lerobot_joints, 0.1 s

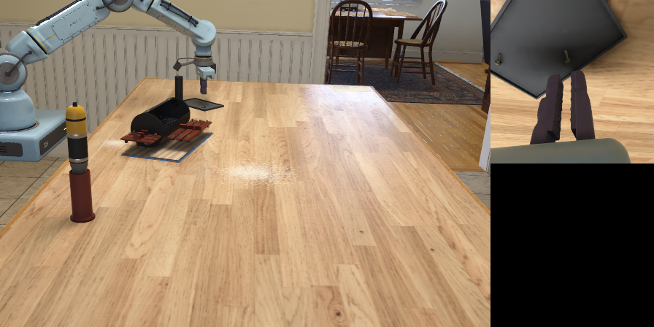R joints -32 53 -3 67 -16 70 -13, 620 325 48, 0 0 -100, -37 93 0, 10. Torso joints 405. Base. Camera 844 -1648 488, -3 94 -34, 100 4 3
{"j1.pos": -31.8, "j2.pos": 53.0, "j3.pos": -3.4, "j4.pos": 67.2, "j5.pos": -16.2, "j6.pos": 70.2, "j7.pos": -12.9, "grip.pos": 14, "t1.pos": 404.6, "forward.pos": 0.0, "left.pos": 0.0, "turn_left.pos": 0.0}

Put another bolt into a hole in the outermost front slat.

{"j1.pos": -31.8, "j2.pos": 53.4, "j3.pos": -3.5, "j4.pos": 66.6, "j5.pos": -16.2, "j6.pos": 70.5, "j7.pos": -12.6, "grip.pos": 14, "t1.pos": 404.6, "forward.pos": 0.0, "left.pos": 0.0, "turn_left.pos": 0.0}
